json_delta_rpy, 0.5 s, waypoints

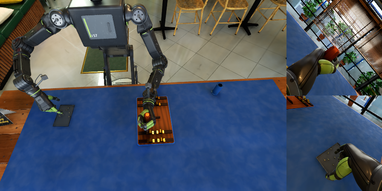R 423 -299 54, -24 22 -95, 91 39 -13, 53, tips 15 0 124, 15 93 125, 6 44 74, -10 40 66, -21 39 60. L 641 190 203, 68 -73 5, -72 -68 -12, 0, tips 35 -64 102, 20 -38 68, 5 -36 68, -9 -32 64, -21 -30 62. Base. Camera 860 225 824, -53 0 -85, 4 100 -2

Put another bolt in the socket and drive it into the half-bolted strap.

{"right": {"position": {"x": -6.8, "y": -13.4, "z": -12.8}, "rotation": {"roll": -2.7, "pitch": -0.3, "yaw": 1.4}, "grip": 0.56, "thumb": {"thumb_x": 0.1, "thumb_y": -0.1, "thumb_z": 0.0}, "index": {"index_x": 0.3, "index_y": -0.6, "index_z": 0.1}, "middle": {"middle_x": 0.0, "middle_y": 0.0, "middle_z": 0.1}, "ring": {"ring_x": 0.0, "ring_y": 0.0, "ring_z": -0.3}, "little": {"little_x": 0.3, "little_y": 0.3, "little_z": -0.8}}, "left": {"position": {"x": 0.4, "y": 0.0, "z": 0.0}, "rotation": {"roll": 0.3, "pitch": 0.3, "yaw": 0.0}, "thumb": {"thumb_x": -0.5, "thumb_y": -1.6, "thumb_z": -0.7}, "index": {"index_x": 1.2, "index_y": -9.0, "index_z": -11.0}, "middle": {"middle_x": -0.2, "middle_y": -9.7, "middle_z": -9.9}, "ring": {"ring_x": -1.3, "ring_y": -11.9, "ring_z": -11.0}, "little": {"little_x": -0.6, "little_y": -10.1, "little_z": -15.3}}, "base": {"forward": 0.0, "left": 0.1, "turn_left": 0.0}}
